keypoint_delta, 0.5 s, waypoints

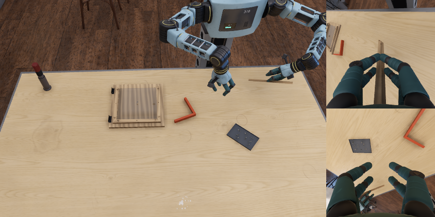R 290 959 811, 23 97 3, -73 15 66, 35, tips 19 -26 131, 19 26 131, -19 26 131, -19 -26 131. L 618 1100 1016, -61 77 20, 76 50 40, 0, tips 19 4 131, 19 -6 132, -19 -15 132, -19 15 132. Base. Camera 1995, 1 81 59, 100 -1 0

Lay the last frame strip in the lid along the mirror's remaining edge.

R516503495530488539529482552t500500500i500500500m500500500r500500500 L440469511501504400500500419t500487493i500522488m500525489r500477490 B500500500
